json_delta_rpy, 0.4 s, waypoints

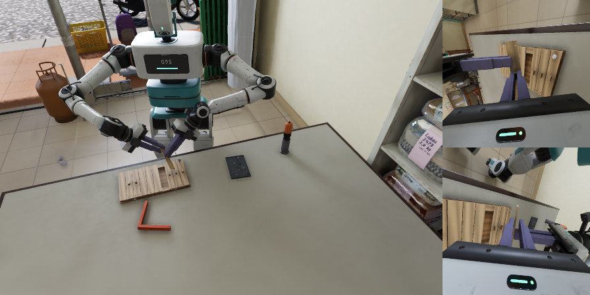R 415 -27 896, -30 64 -70, -30 64 71, 15. L 443 9 890, 30 -63 -72, -37 61 -70, 7. Base. Camera 1388 282 1761, -75 -2 -66, -2 100 -2

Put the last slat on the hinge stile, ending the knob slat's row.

{"right": {"position": {"x": 4.9, "y": -18.7, "z": 21.1}, "rotation": {"roll": -1.4, "pitch": -0.7, "yaw": 0.0}}, "left": {"position": {"x": 0.1, "y": 0.1, "z": 0.3}, "rotation": {"roll": -0.1, "pitch": 0.7, "yaw": 0.7}, "grip": 0.00}}
